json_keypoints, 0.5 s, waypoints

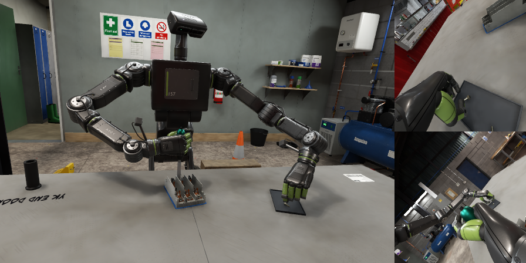R 375 -2 199, -68 73 8, 74 66 14, 0, tips 35 64 103, 20 38 68, 5 37 68, -9 33 63, -22 31 61. L 608 310 26, 1 0 -100, -56 83 -1, 7, tips 17 -32 106, 18 -63 108, 7 -44 74, -10 -40 66, -21 -38 59. Base. Camera 1237 -176 441, -94 22 -25, 21 98 6
{"right": {"points": [456.3, -89.4, 188.7, 367.9, -8.2, 197.2, 382.6, 5.1, 200.0], "thumb": [34.8, 63.7, 102.7], "index": [20.0, 37.7, 67.7], "middle": [5.2, 36.9, 68.2], "ring": [-9.2, 32.6, 63.3], "little": [-21.7, 31.0, 60.6]}, "left": {"points": [607.3, 310.1, 146.4, 600.7, 321.1, 26.3, 615.8, 298.9, 26.5], "thumb": [17.2, -31.5, 106.2], "index": [18.0, -63.0, 107.7], "middle": [6.6, -43.8, 74.1], "ring": [-9.6, -40.0, 65.6], "little": [-21.1, -38.5, 59.1]}, "base": [0.0, 0.0, 0.000]}

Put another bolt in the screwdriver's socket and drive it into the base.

{"right": {"points": [456.2, -89.4, 189.7, 367.7, -8.2, 197.6, 382.4, 5.1, 200.4], "thumb": [34.1, 64.3, 102.3], "index": [20.5, 46.7, 57.7], "middle": [5.8, 43.9, 55.2], "ring": [-10.3, 43.6, 53.7], "little": [-21.9, 40.9, 47.5]}, "left": {"points": [607.5, 309.0, 138.2, 599.1, 321.2, 18.3, 615.6, 298.7, 18.1], "thumb": [17.2, -30.5, 106.3], "index": [18.0, -64.0, 107.7], "middle": [6.6, -43.0, 73.8], "ring": [-9.6, -39.9, 65.6], "little": [-20.9, -38.5, 59.2]}, "base": [-0.1, 0.2, 0.000]}
